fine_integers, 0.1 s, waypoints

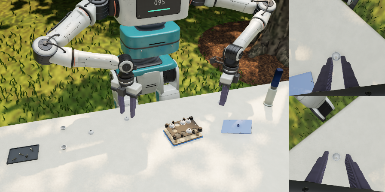R 282 -200 35, -1 0 -100, 78 63 -1, 44. L 368 251 39, 1 -1 -100, -66 75 -1, 22. Base. Camera 1190 -456 831, -75 28 -60, 35 94 0
28226,-19988,3503,-13454,-28289,57,4411,36770,25085,3927,-11052,29369,-127,2155,0,0,0

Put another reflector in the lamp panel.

28238,-19996,3550,-13644,-28169,53,4411,40035,19745,5864,-12929,28649,-46,1900,27,-9,0
